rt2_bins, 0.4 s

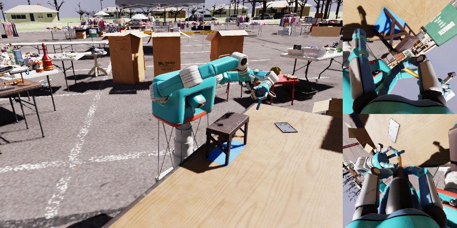R 427 103 348, 1 65 -76, -88 -35 -31, 28, tips 0 -20 122, 21 0 123, 0 21 122, -20 0 122. L 431 190 239, 0 -88 -47, 100 0 -1, 0, tips 0 6 110, 84 0 117, 0 -6 110, -84 0 117. Base. Camera 1070 -1144 722, -67 64 -38, 70 71 -2

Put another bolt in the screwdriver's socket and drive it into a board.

0 129 128 128 128 151 102 230 128 128 128 128 128 128 128 128 128 128 128 128 128 128 128 128 128 128 255 128 128 128 128 128 128 128 128 128 128 128 128 128 128 128
